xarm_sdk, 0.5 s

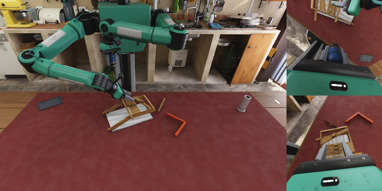R 477 -53 151, -10 75 -66, 99 15 1, 51. L 306 -129 303, 0 -1 -100, 29 -96 1, 36. Base. Camera 1194 -165 700, -77 21 -60, 25 97 1
right.set_servo_cartesian([476.5, -53.2, 151.1, 179.1, -48.8, 99.2])
right.set_gripper_position(390)
left.set_servo_cartesian([305.9, -129.3, 303.2, 179.6, 0.0, 17.0])
left.set_gripper_position(277)
base.move(0.0, 0.0, 0.0)

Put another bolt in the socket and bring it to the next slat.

right.set_servo_cartesian([476.1, -61.1, 151.7, 178.9, -49.0, 99.3])
right.set_gripper_position(96)
left.set_servo_cartesian([305.8, -129.2, 304.2, 179.6, 0.0, 16.9])
left.set_gripper_position(0)
